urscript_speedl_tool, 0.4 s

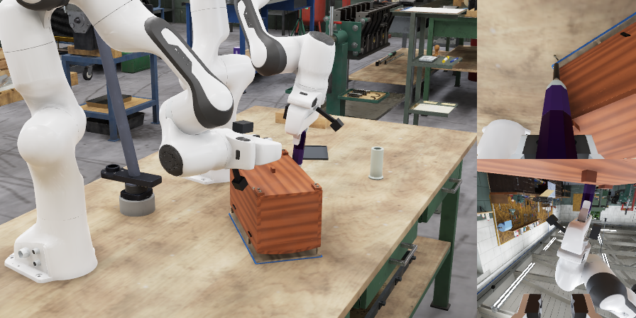R 48 472 1558, 69 7 72, -73 1 69, 25. L 162 538 1798, -18 98 7, -38 0 -93, 28. Camera 757, 0 32 95, 100 1 0

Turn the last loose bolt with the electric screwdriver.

speedl(in_tool([0.000, 0.000, 0.000, 0.00, 0.00, 0.00]), a=5) # right
rq_move(176) # right
speedl(in_tool([0.014, -0.005, 0.036, 0.00, 0.00, 0.00]), a=5) # left
rq_move(255) # left
